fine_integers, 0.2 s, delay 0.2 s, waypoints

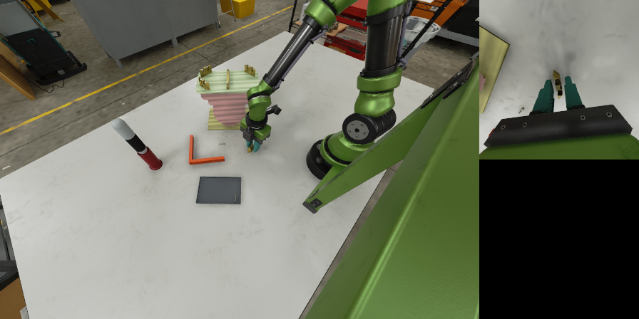R 248 158 787, 0 0 -100, -100 -4 0, 24. Camera 28 452 1291, 36 -36 -86, -71 -71 0
24817,15762,78688,22655,-21718,33,2421

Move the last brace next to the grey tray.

24803,15757,78702,22637,-21715,37,1330
